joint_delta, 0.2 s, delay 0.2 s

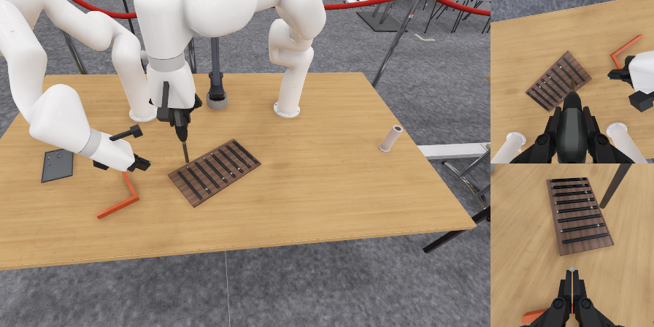R joints 97 -45 -97 130 -9 55 -106, 469 -253 889, -16 61 -78, 93 36 9, 2. L joints 25 31 34 65 -17 89 48, 471 -111 1075, 0 1 -100, -14 -99 -1, 30. Camera 1005 -18 1514, -63 11 -77, 11 99 6

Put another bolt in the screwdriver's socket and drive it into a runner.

R664400404450541449553498 L501500500498500502500470
